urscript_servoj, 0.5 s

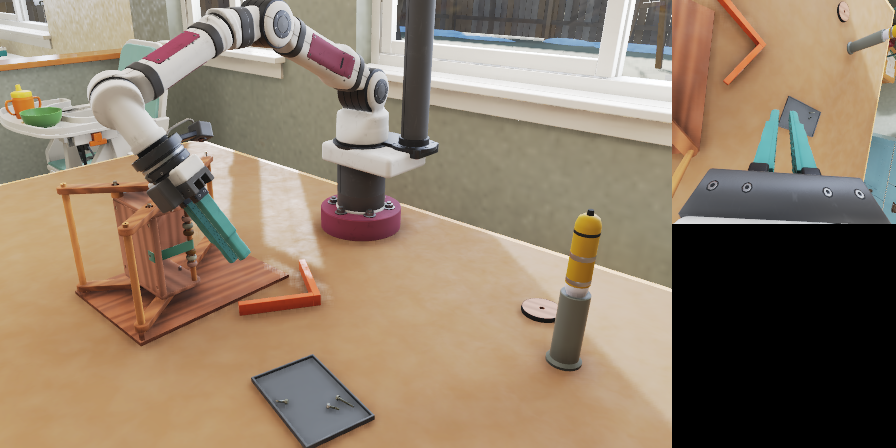R joints -7 57 54 -7 108 -41, 449 169 914, -36 42 -84, -5 88 47, 14. Camera 865 758 1261, -66 -64 -40, -69 72 0
servoj([-0.1242, 0.9921, 0.9439, -0.1236, 1.8880, -0.7189])
rq_move(210)

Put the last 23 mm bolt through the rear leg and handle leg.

servoj([-0.4161, 1.0494, 0.8489, -0.2932, 1.6964, -0.9893])
rq_move(197)
